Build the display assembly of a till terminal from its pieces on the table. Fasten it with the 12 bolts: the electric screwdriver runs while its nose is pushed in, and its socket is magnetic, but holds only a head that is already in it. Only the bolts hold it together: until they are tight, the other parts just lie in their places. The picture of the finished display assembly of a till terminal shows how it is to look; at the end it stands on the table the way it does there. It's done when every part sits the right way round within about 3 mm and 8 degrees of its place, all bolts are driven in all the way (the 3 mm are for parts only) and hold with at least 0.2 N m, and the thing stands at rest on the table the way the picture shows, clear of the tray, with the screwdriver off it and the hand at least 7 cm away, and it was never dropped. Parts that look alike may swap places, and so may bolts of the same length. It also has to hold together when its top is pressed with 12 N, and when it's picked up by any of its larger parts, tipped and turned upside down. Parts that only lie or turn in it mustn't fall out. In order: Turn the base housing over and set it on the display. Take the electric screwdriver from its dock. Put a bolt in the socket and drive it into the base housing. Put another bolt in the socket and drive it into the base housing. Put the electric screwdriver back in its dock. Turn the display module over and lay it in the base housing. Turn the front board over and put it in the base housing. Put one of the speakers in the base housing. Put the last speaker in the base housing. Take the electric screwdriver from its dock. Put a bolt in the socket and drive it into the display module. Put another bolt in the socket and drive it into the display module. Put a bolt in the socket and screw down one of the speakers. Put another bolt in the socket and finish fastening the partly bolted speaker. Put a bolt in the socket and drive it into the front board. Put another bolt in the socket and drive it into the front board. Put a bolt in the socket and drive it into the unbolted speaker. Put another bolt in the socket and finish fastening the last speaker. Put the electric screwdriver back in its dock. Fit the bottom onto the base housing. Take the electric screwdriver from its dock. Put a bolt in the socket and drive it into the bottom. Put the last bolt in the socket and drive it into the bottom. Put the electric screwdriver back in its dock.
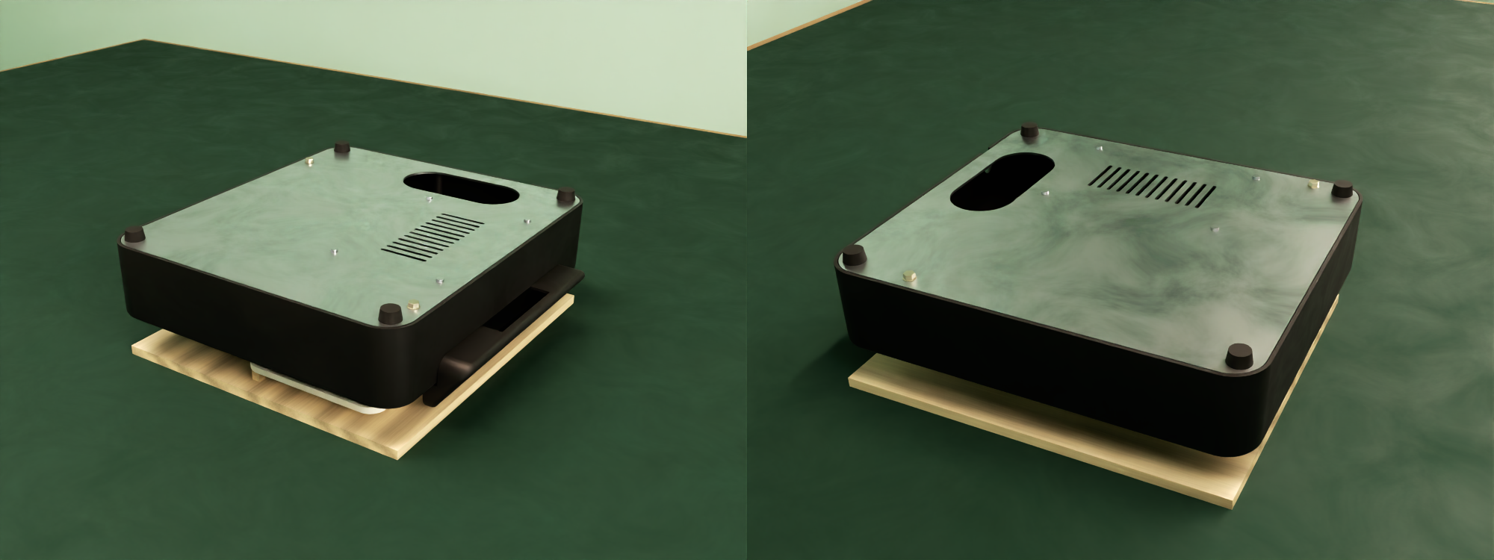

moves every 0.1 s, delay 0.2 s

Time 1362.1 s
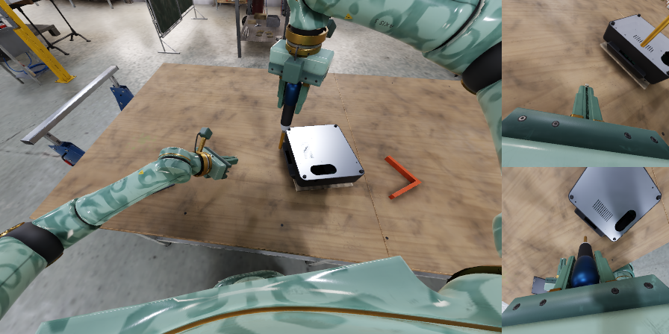C556 R525567338500600500587500450035e590526310 L491616335559559555571494430002e398586263 E491556

L551496503516502489500
L548496505514502490500
L543495506511501492500
L533498507507501495500
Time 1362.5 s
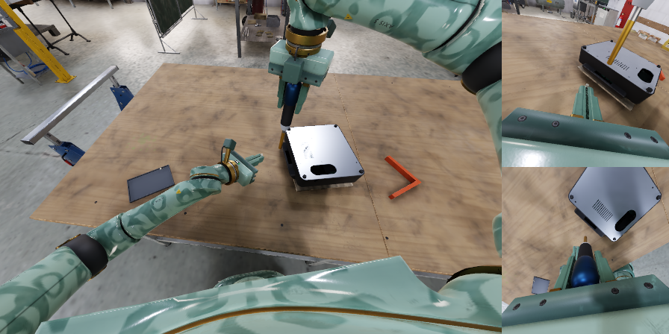C556 R525567338500600500587500450035e590526310 L513613337569535564568498427002e413598260 E491556

L522500507504501497500
L512501505
L505500503
hold
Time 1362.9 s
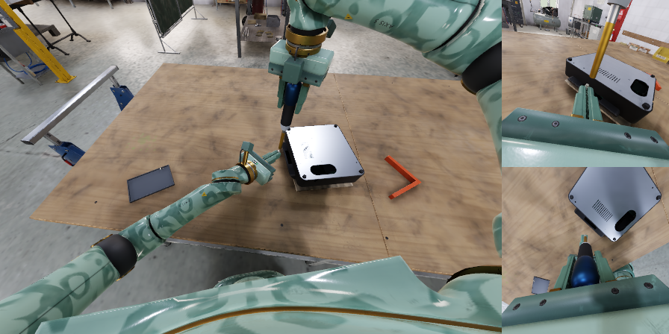C556 R525567338500600500587500450035e590526310 L525613340572524565567500426002e426602260 E491556

hold
hold
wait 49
L500499499499500502500
L499499499497500504500
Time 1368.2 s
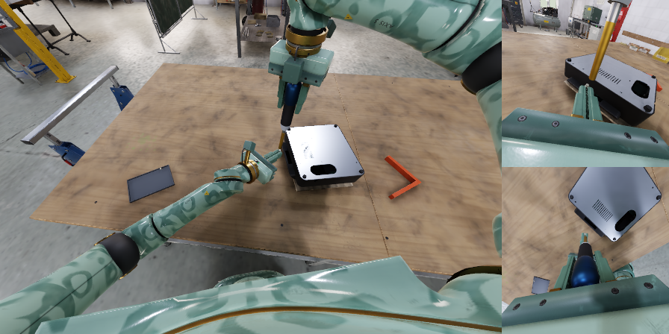C556 R525567338500600500587500450035e590526310 L526613340572524565567500426002e428602261 E491556

L499500499495500506500
L499500498493500508500
L499499498493500508500
L499499498495500506500
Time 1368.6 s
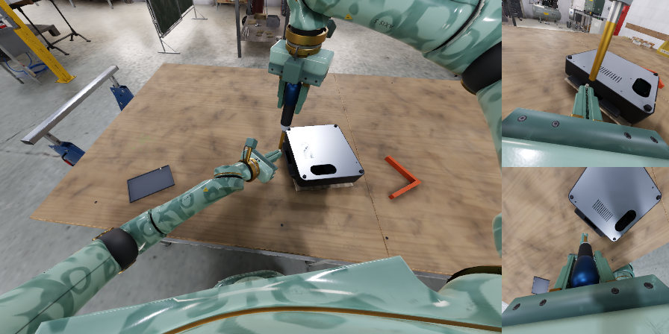C556 R525567338500600500587500450035e590526310 L525613340570532564567501426002e427601264 E491556

L500498499497500503500
hold
hold
L500500499
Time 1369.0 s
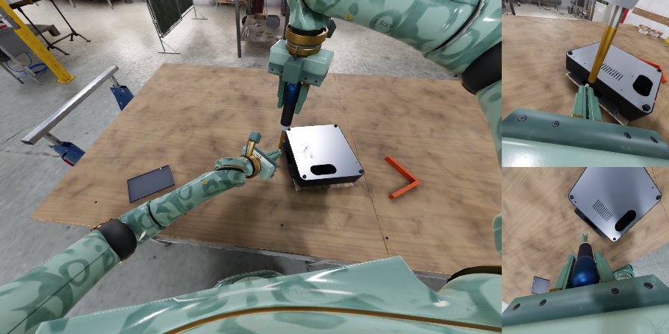C556 R525567338500600500587500450035e590526310 L525612340567541561567501426002e427597268 E491556

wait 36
R500500500
R500504501
R500506502
R501506502
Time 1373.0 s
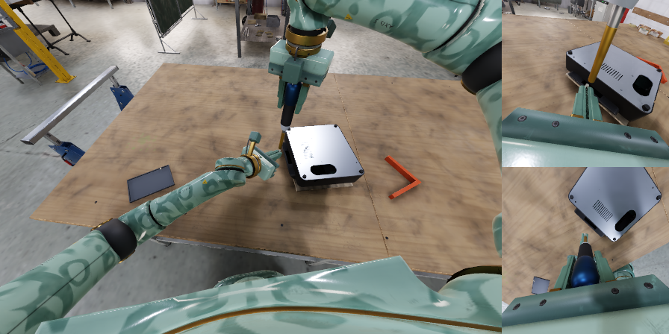C556 R525567338500600500587500450035e590527310 L525613340567541561567501426002e427597268 E491556

R502505502
R502503501
R501500501
hold
